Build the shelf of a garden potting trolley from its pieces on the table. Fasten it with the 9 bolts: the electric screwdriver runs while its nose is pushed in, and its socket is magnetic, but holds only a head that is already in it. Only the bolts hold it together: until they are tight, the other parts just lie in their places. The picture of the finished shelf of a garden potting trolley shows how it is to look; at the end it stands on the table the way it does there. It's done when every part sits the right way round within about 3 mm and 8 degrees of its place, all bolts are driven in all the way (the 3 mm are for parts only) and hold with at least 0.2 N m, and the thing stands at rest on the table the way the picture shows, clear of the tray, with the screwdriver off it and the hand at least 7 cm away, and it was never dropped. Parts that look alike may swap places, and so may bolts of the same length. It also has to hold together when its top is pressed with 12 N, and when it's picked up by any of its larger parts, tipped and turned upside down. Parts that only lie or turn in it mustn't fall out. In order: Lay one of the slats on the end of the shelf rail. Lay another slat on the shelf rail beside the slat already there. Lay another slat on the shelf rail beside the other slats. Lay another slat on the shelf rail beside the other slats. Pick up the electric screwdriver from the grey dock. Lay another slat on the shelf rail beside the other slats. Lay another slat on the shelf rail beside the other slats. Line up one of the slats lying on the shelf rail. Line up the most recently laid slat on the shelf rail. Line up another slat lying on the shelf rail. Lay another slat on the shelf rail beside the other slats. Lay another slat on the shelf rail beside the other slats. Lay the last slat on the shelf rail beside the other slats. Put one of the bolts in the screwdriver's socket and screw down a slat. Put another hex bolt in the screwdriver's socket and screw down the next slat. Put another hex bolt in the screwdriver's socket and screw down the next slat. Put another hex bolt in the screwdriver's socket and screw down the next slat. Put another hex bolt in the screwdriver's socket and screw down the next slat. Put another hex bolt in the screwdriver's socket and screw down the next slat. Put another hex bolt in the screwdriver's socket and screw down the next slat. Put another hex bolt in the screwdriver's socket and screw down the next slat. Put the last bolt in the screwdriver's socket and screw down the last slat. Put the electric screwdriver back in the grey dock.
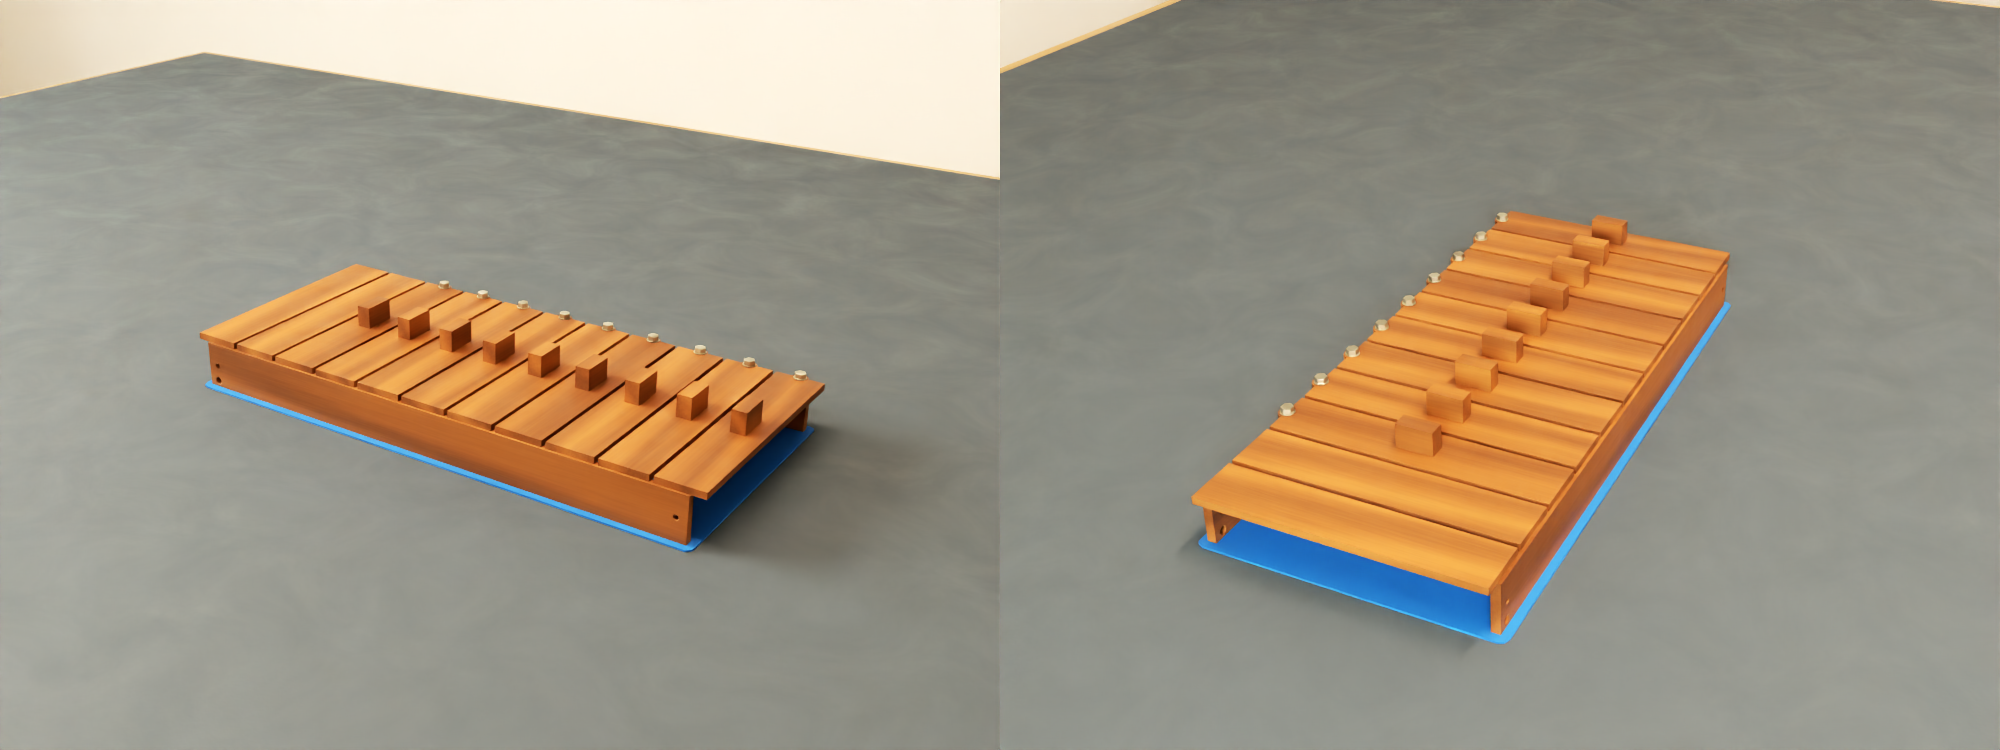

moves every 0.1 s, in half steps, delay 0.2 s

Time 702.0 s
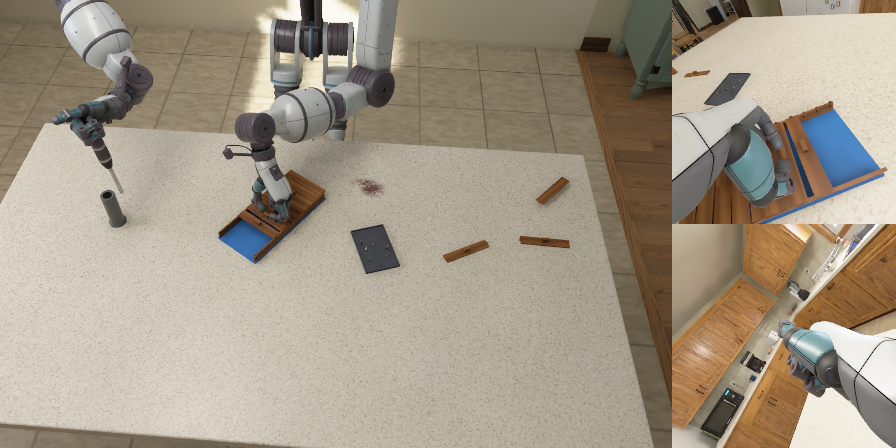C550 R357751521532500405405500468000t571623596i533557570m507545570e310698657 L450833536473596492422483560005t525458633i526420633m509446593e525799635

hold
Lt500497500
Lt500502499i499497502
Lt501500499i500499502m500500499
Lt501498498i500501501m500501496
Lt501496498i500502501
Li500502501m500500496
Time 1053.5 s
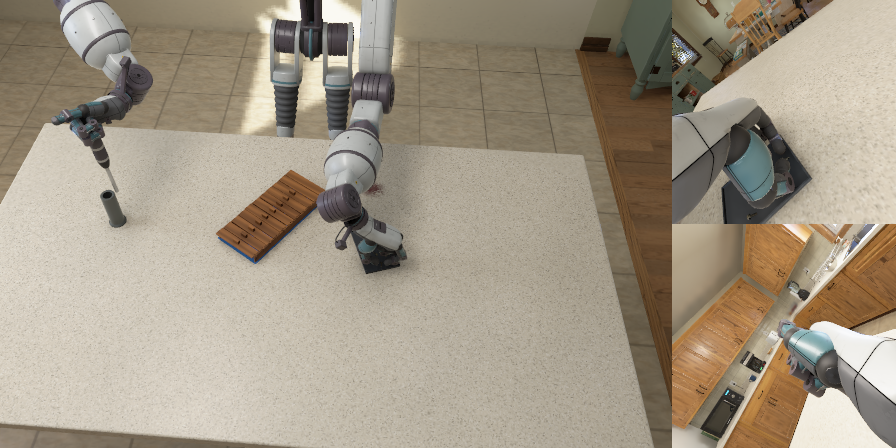C550 R357751520532500405405500468000t571623596i533557570m507545570e310698658 L529838498500600501400500498001t524457633i527426636m509445592e526786610

hold
hold
hold
hold
hold
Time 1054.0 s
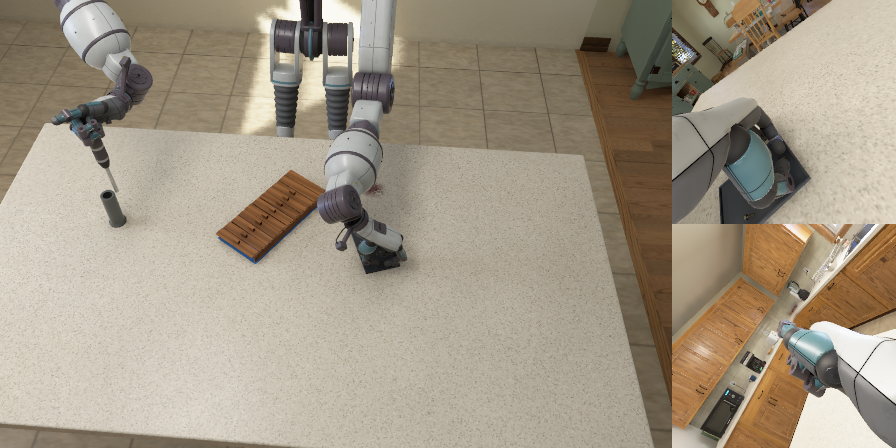C550 R357751521532500405405500468000t571623596i533557570m507545570e310698658 L529839498499600500400499498001t524457633i527427635m509445592e526786610

hold
Li499499501
hold
Li499498501
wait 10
Lt500498500i500500501
Lt500495500i500504501
Lt500495500
Lt500496500i501505500
Lt500496500i501505500
Lt500496500
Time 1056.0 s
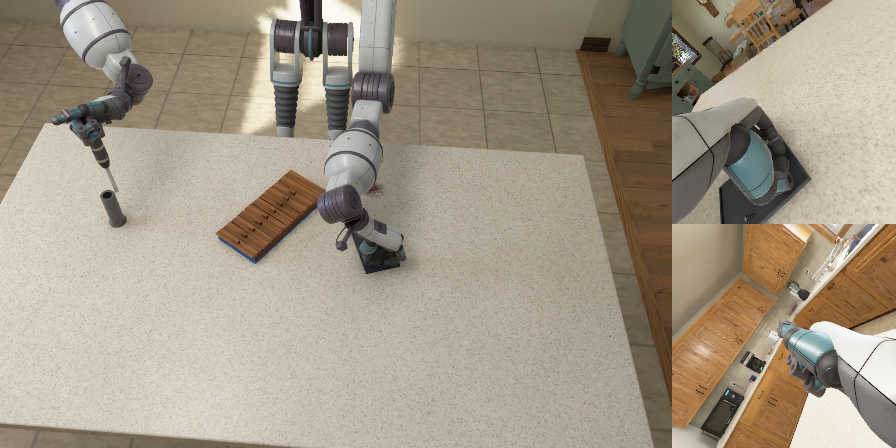C550 R357751521532500405405500468000t571623596i533557570m507545570e310698658 L529839498500600500400500498000t524453633i527430636m509445592e526786610

Lt500500499i500501499
Lt500499498i500502498m500500497
Lm500501496
Lt501497499i501503499
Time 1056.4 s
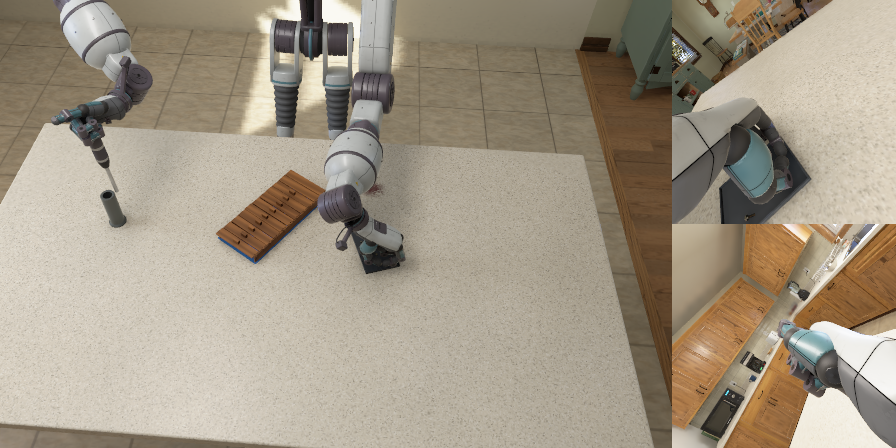C550 R356751521532500405405500468000t571623596i533557570m507545570e310698658 L529839498500600500400500498000t524452634i528432636m509445592e526786610

Lm500500496
Lm500500496
Li500503499m500500496
Lm500500497
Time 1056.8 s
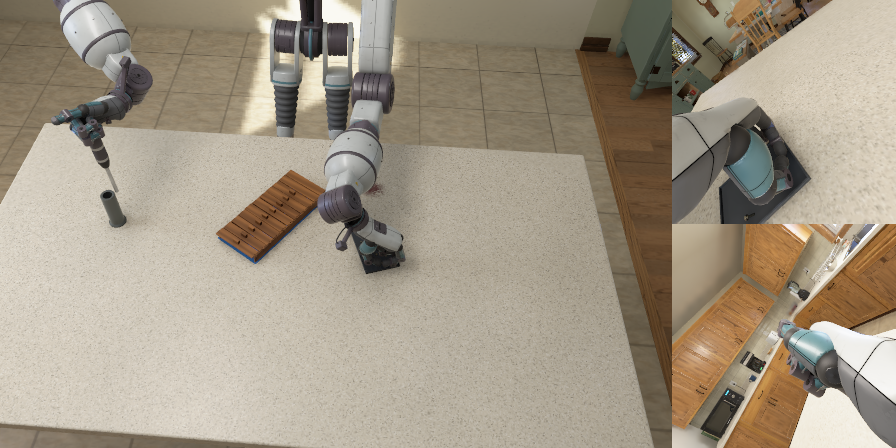C550 R357751521532500405405500468000t571623596i533557570m507545570e310698658 L529839498499600500400499498000t524452633i528432635m509446587e526786610

hold
hold
hold
hold
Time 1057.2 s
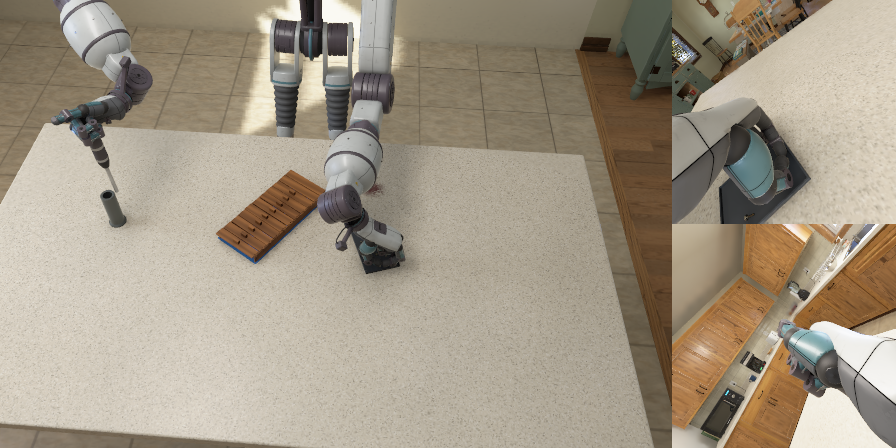C550 R357751520532500405405500468000t571623596i533557570m507545570e310698658 L529839498499600500400499498000t524452633i528432635m509446583e526786610

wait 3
L500498502
L500492502
L500486500
L500482498
L500488500
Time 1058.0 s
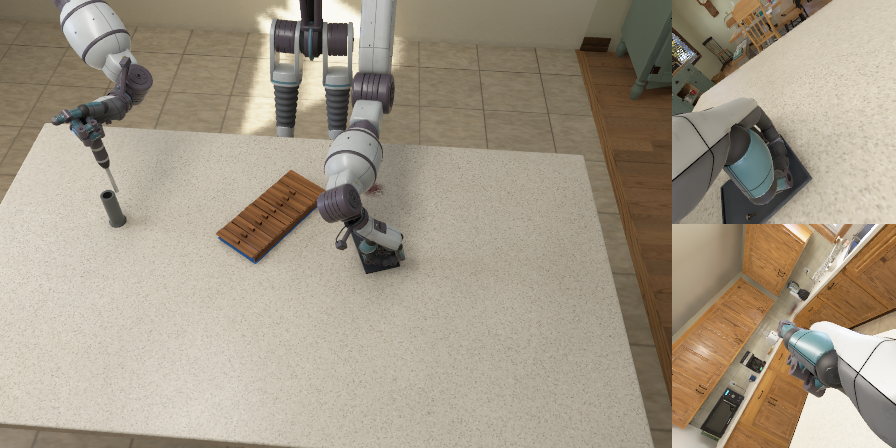C550 R357751520532500405405500468000t571623596i533557570m507545570e310698658 L529838498499600500400499498000t524452633i527432636m509446583e526786610

hold
hold
hold
hold
hold
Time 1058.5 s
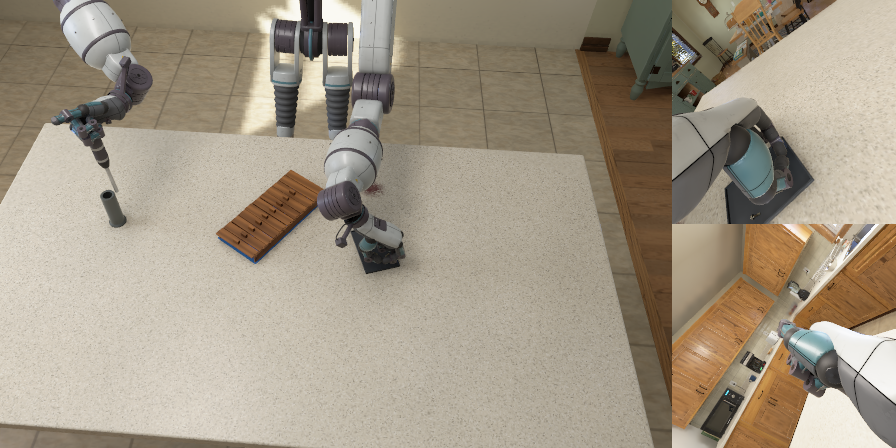C550 R357751520532500405405500468000t571623596i533557570m507545570e310698658 L529836498499600500400499498000t524452633i527432636m509446583e526786610

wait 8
Lt500498499
hold
Li501503498
hold
hold
hold
hold
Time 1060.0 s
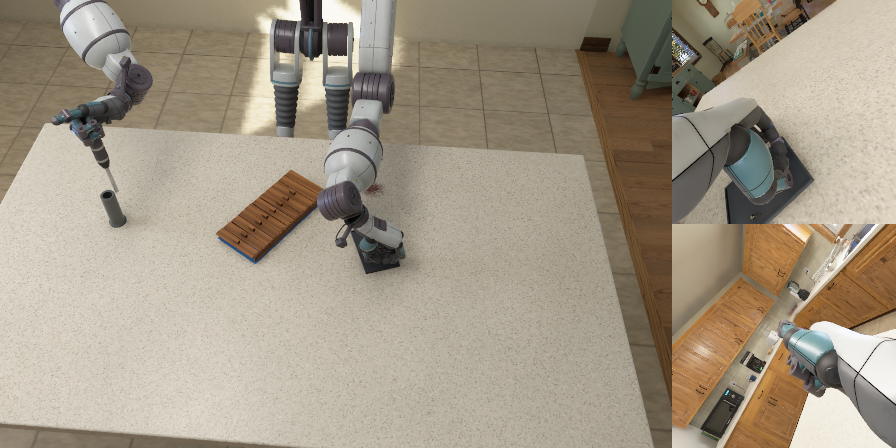C550 R357751520532500405405500468000t571623596i533557570m507545570e310698658 L529836498499600500400499498000t524452633i528432636m509446583e526786610

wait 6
Li500504498
hold
hold
hold
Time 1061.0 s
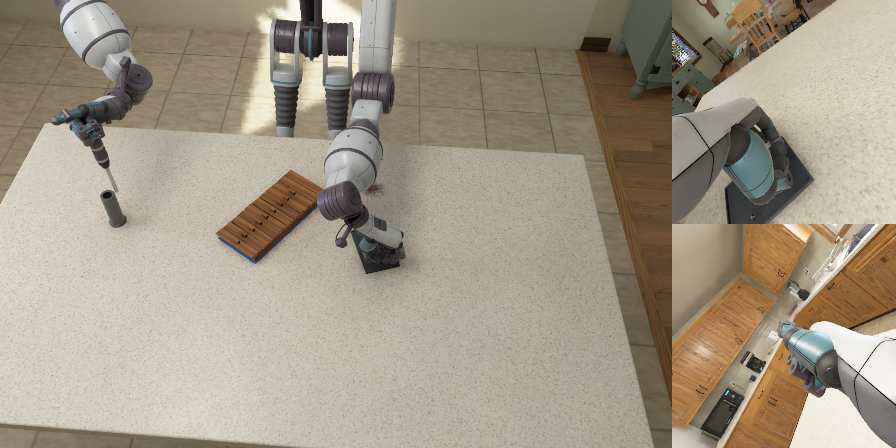C550 R357751520532500405405500468000t571623596i533557570m507545570e310698658 L529836498499600500400499498000t524452633i528432636m509446583e526786610

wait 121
L506500501
L515500507
L529500514
L546500522
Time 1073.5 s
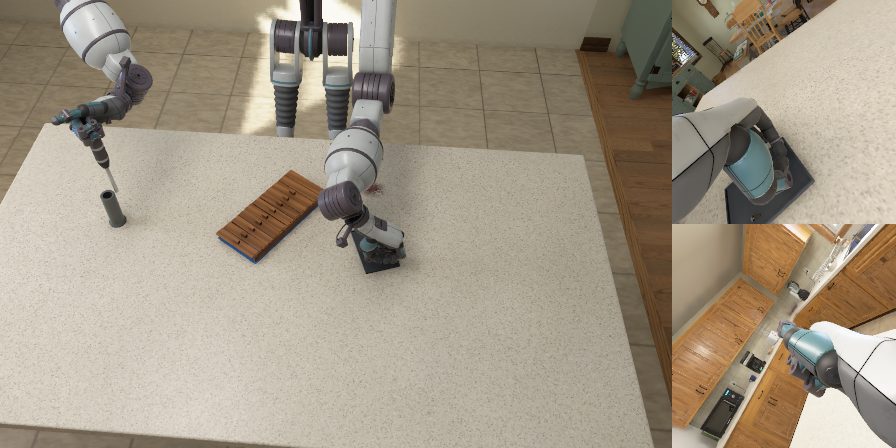C550 R356751520532500405405500468000t571623596i533557570m507545570e310698658 L530836498500600500400500498000t524452633i527432636m509446583e526786610

L565500531
L579502537e558524541
L573504536
L557508527
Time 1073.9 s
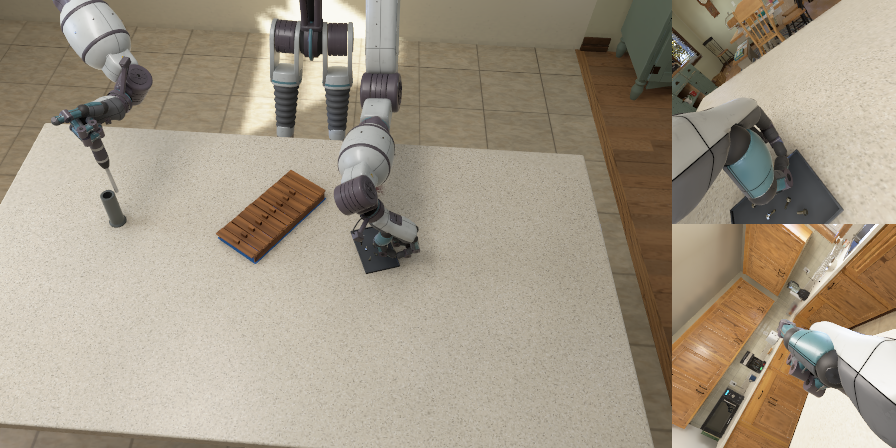C550 R356752520532500405405500468000t571623596i533557570m507545570e310698658 L541836504499600500400499498000t524452633i527432636m509446583e532789615

L531510515
L513516507
L502514502
L500510500
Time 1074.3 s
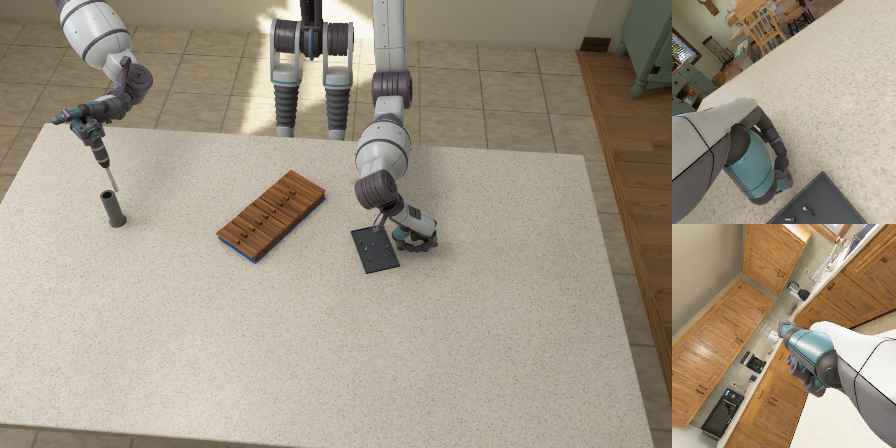C550 R357751521532500405405500468000t571623596i533557570m507545570e310698658 L552838509499600500400499498000t524452633i527432636m509446583e541793622

L500506500
hold
hold
hold
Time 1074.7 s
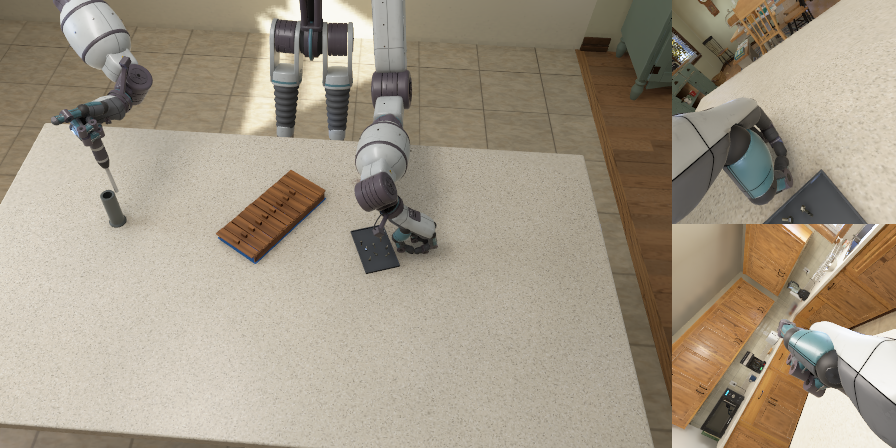C550 R357751520532500405405500468000t571623596i533557570m507545570e310698658 L552840509499600500400499498000t524452633i527433636m509446583e540793622

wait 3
Lt500499500i500502499
Lt500499500i500501500
Lt500501500i500499500
hold
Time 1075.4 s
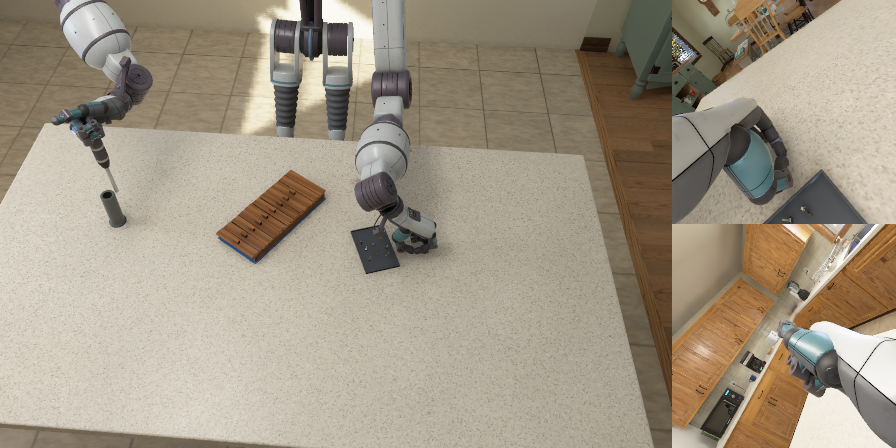C550 R357752521532500405405500468000t571623596i533557570m507545570e310698658 L552840509500600500400500498000t524453633i527433635m509446583e540793622

Lt500502500i500498500
Lt500502500
Lt500505500i499494501
Lt500503500i499494501
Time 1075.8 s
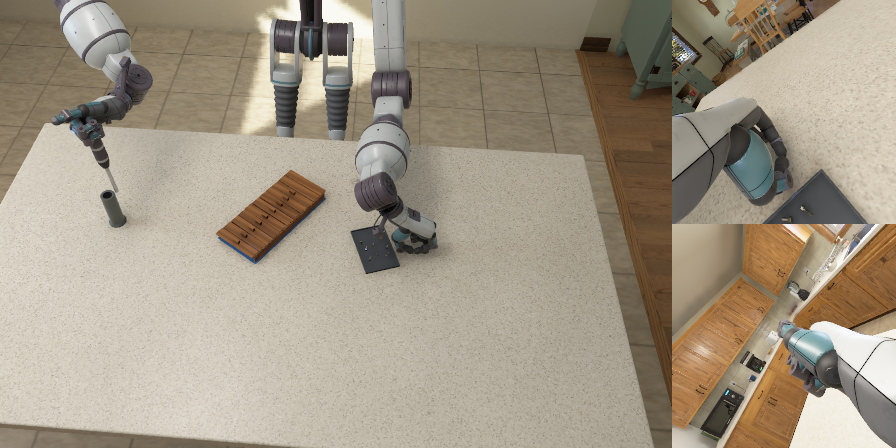C550 R356751520532500405405500468000t571623596i533557570m507545570e310698658 L552840509499600500400499498000t524454633i528432635m509446583e540793622

Lt500501500i499494501
hold
Li499497501
hold
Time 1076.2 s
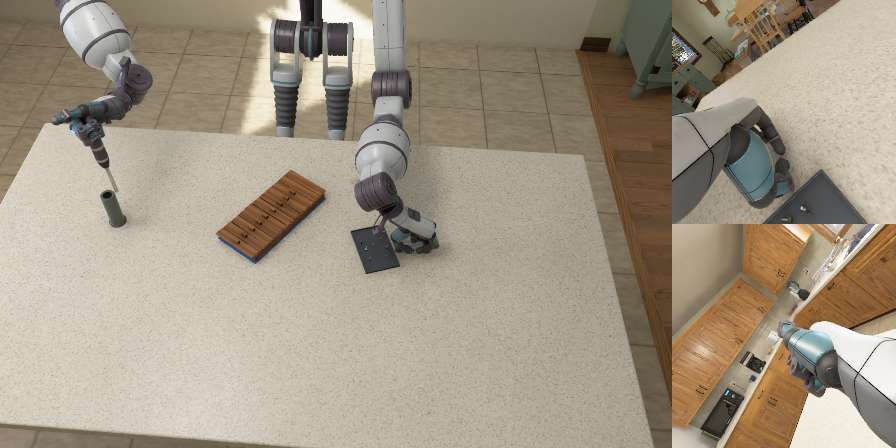C550 R356751520532500405405500468000t571623596i533557570m507545570e310698658 L551840509500600500400500498000t524457633i527427635m509446583e540793622

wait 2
L502498500
L502490502i499499501
L500486500500506502500i500500501
L500488498500516502500i500501500m500500504
L500492500500526502500i500501499m500500506
L502498500500532504500m500500507
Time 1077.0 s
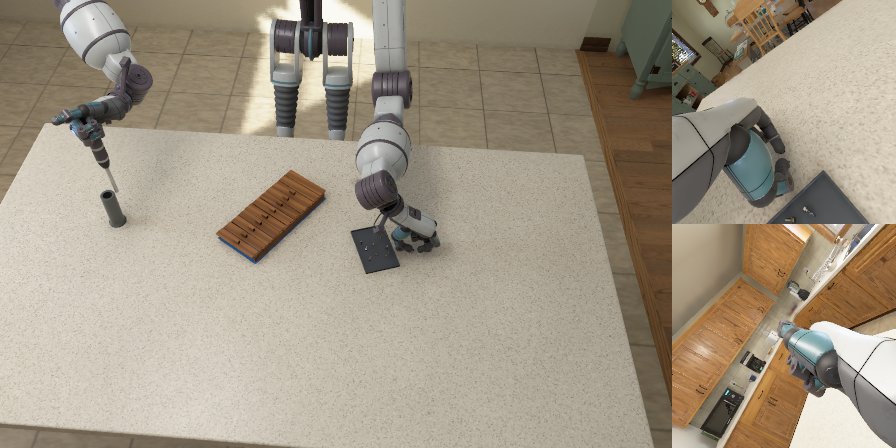C550 R357751520532500405405500468000t571623596i533557570m507545570e310698658 L552838509499600500400499499001t524457633i526425636m509446583e541793623

L502500500501536506500t500501500m500500505
L502498498501538506500e544504524
L502500498500538504500m499500502
L502500498501536506500
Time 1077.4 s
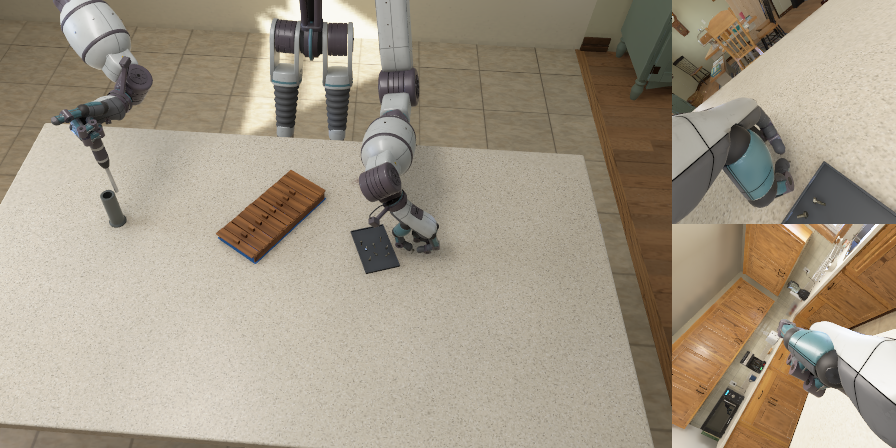C550 R357751520532500405405500468000t571623596i533557570m507545570e310698658 L551837508497600501403497522001t524457633i527426635m509446591e547794627

L500500498501536506500
L502498498499536506500
L502498498499538506500
L502500498501538506500
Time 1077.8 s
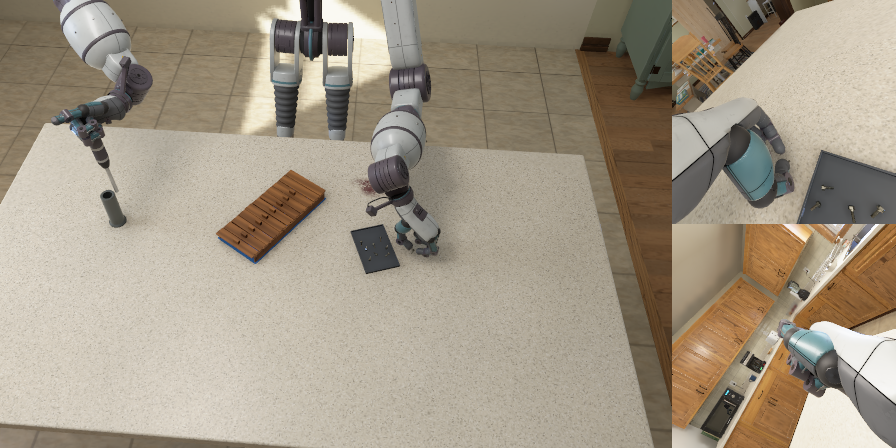C550 R357751520532500405405500468000t571623596i533557570m507545570e310698658 L552837508495600504413494548001t524458633i527426635m508446593e556795632

L500500500501536506500e545492514
L502500498501536506500
L502500498501538506500
L500498498501538506500
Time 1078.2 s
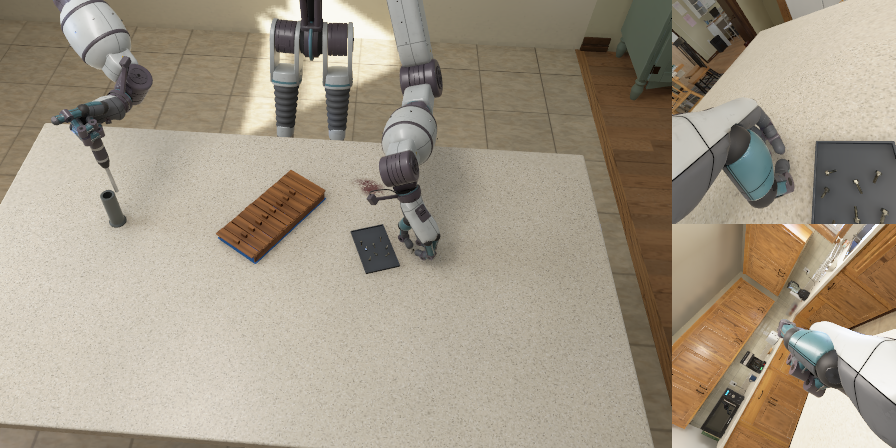C550 R357751520532500405405500468000t571623596i533557570m507545570e310698658 L551837507493600506430491571001t524458633i527426635m508446593e565794635

L502498498501536506500
L502500498501536508500
L502500498501536508500
L502500498501536506500
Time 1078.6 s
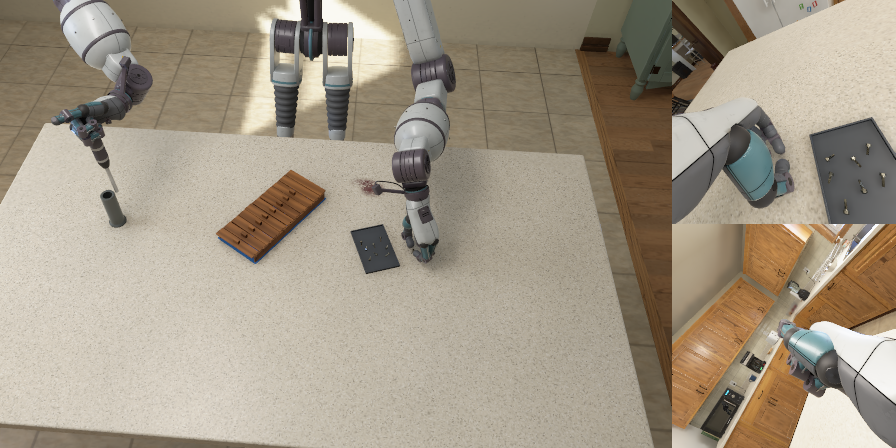C550 R357751520532500405405500468000t571623596i533557570m507545570e310698658 L551837507492599509453489587001t524458633i527426635m508446593e574791637

L500498496501538506500
L502498496501538506500
L502500498501536508500
L502500498501536508500
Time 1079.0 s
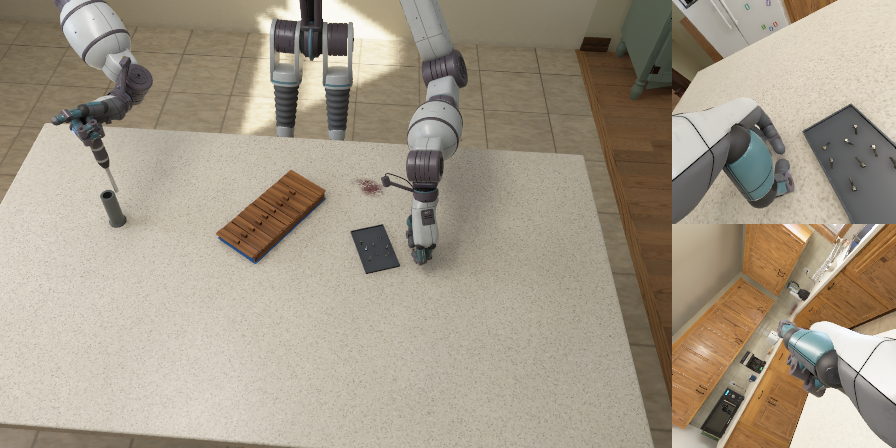C550 R357751520532500405405500468000t571623596i533557570m507545570e310698658 L551837506491599512479487597001t524458633i527426635m508446593e582787636

L502498496501536506500
L502498496501536506500
L500500496501538506500
L502498496501538506500
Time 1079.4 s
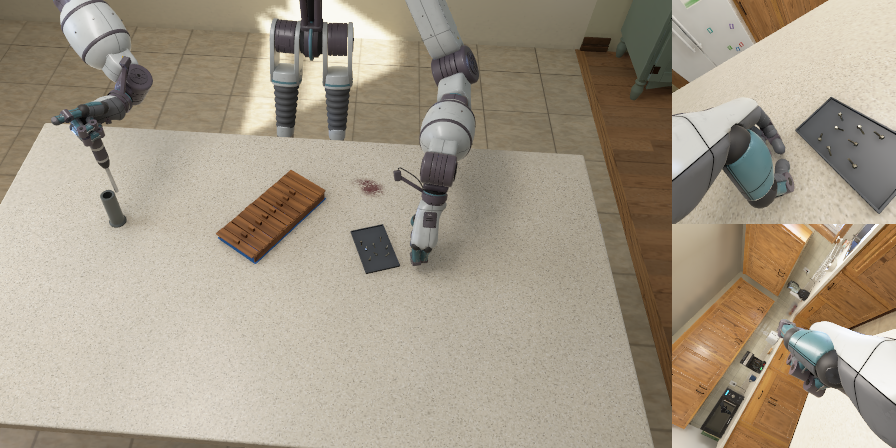C550 R357751520532500405405500468000t571623596i533557570m507545570e310698658 L551837506491599515507486599001t524458633i527426635m508446593e588783634

L500498496501536506500
L500500498501536506500
L500498498502536506500
L502498496503536506500
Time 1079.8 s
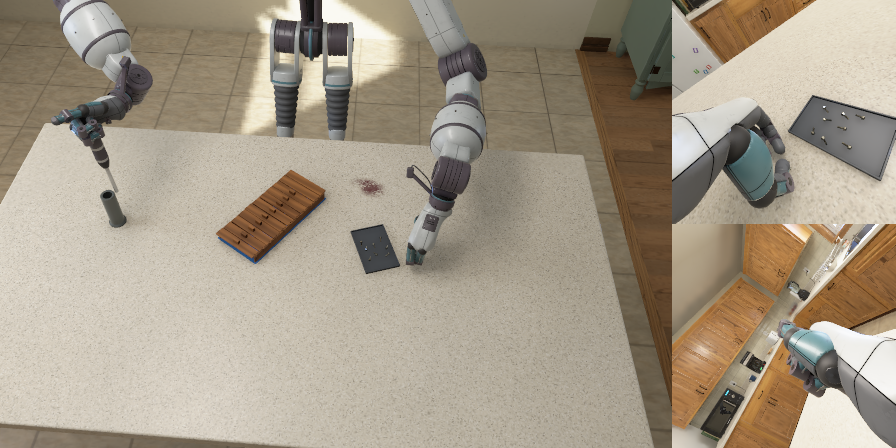C550 R357751520532500405405500468000t571623596i533557570m507545570e310698658 L551837505493598517535487593001t524458633i527426635m508446593e592778630

L500498496502536506500
L500500498503536506500
L500498498501538506500
L500498496501538506500
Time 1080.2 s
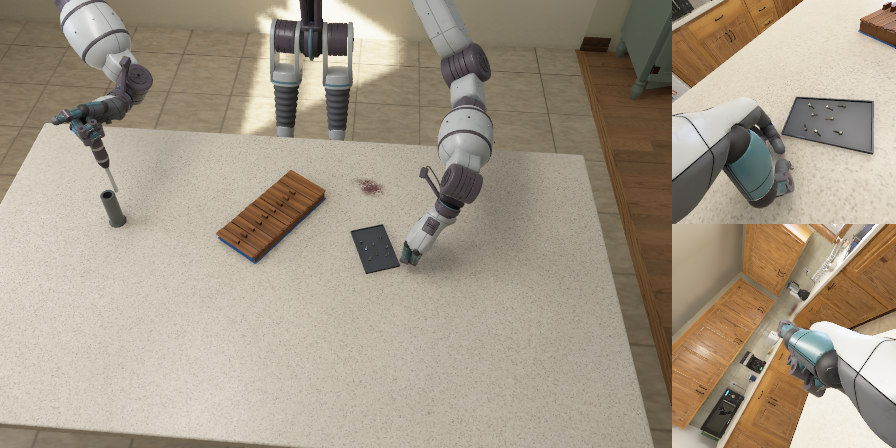C550 R357751520532500405405500468000t571623596i533557570m507545570e310698658 L551836505494598520559487579001t524458633i527426635m508446593e592774624

L498500498502536504500
L498498498502536504500
L500498498502536504500
L502500496502536504500
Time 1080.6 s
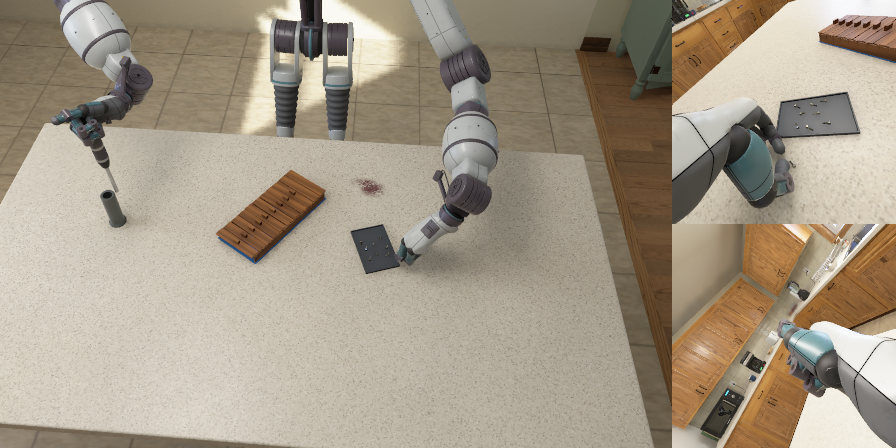C550 R357751520532500405405500468000t571623596i533557570m507545570e310698658 L551836505497598521580490559001t524458633i527426635m508446593e590771616

L500500498500536504500
L498498498500536504500
L500498498502538504500
L500498496502538504500
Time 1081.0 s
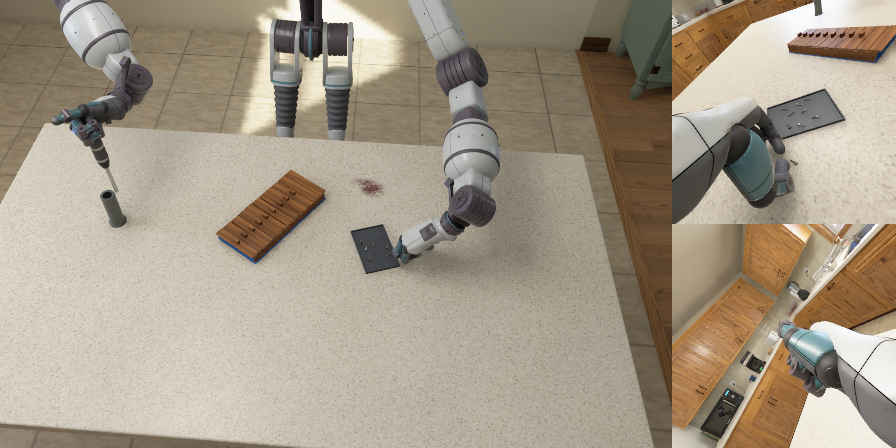C550 R357751520532500405405500468000t571623596i533557570m507545570e310698658 L551836504499598522593493535001t524458633i527426635m508446593e586767607

L500500496502536504500
L498500498502536504500
L500498498502536502500
L498498498502536502500
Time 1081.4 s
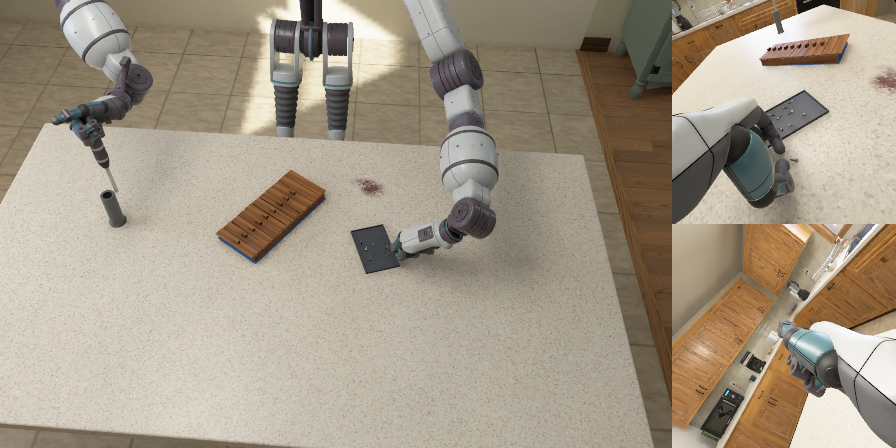C550 R357751520532500405405500468000t571623596i533557570m507545570e310698658 L550836504502598522600496508001t524458633i527426635m508446593e580761597

L498500498502536502500
L498500498500536502500
L500498500500530502500
L500498500502520502500
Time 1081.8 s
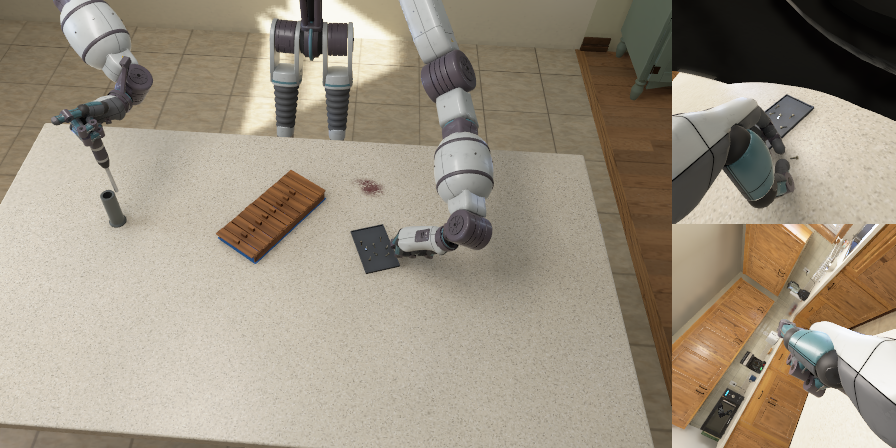C550 R357751520532500405405500468000t571623596i533557570m507545570e310698658 L550836503505598522598499480001t524458633i527426635m508446593e572755588

L500498500502510500500
L500498500
hold
hold
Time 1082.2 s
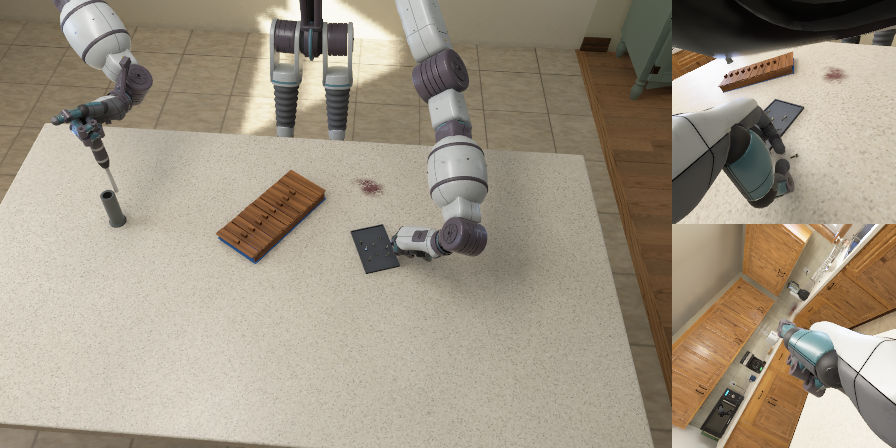C550 R356751520532500405405500468000t571623596i533557570m507545570e310698658 L550836503507598521594501465001t524458633i527426635m508446593e566750582

hold
hold
hold
hold
hold
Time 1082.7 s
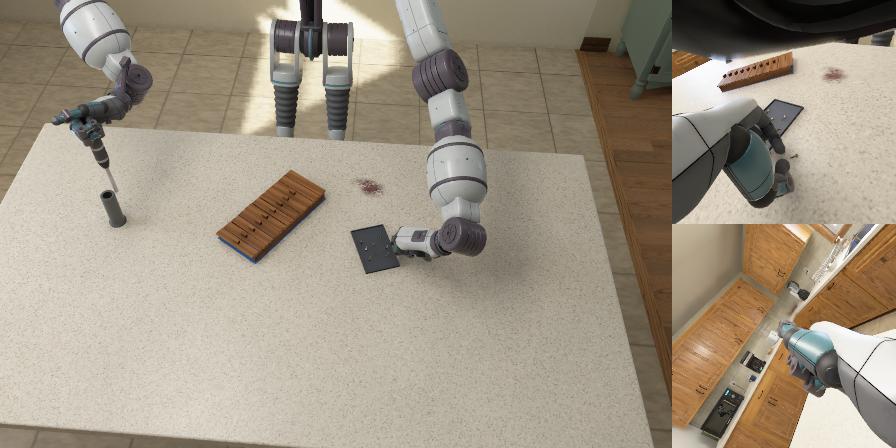C550 R357751520532500405405500468000t571623596i533557570m507545570e310698658 L550836503507597521593500464001t524458633i527426635m508446593e566750582

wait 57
L500502504500504500500
L499504508500508500500
L497508512500510500500
L497510514500512500500
L499510514500510500500
